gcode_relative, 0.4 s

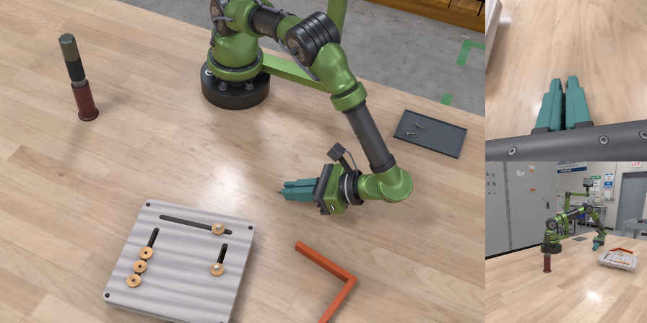R 249 253 18, 11 -87 -47, -99 -12 0, 8. Camera 917 466 957, -57 -28 -77, -44 90 1

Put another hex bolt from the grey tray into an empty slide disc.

G91 G1 X5.0 Y-3.3 Z12.1 A1.1 B0.0 C-0.6 S0.2
